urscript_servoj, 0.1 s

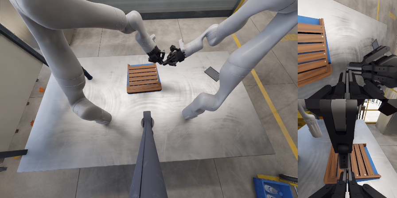R joints -19 24 -11 121 -55 60 138, 402 -159 217, 0 77 -64, 100 0 0, 2. L joints 38 25 -3 98 -37 41 -16, 396 -117 237, 0 -53 -85, 0 -85 53, 4. Camera -104 -3 800, 36 -2 -93, -6 -100 0
servoj([-0.3352, 0.4189, -0.1873, 2.1203, -0.9525, 1.0482, 2.4145]) # right
rq_move(248) # right
servoj([0.6649, 0.4295, -0.0442, 1.7158, -0.6374, 0.7171, -0.2737]) # left
rq_move(242) # left

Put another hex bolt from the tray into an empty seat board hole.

rq_move(236) # right
servoj([0.6642, 0.4296, -0.0449, 1.7163, -0.6387, 0.7158, -0.2723]) # left
rq_move(255) # left
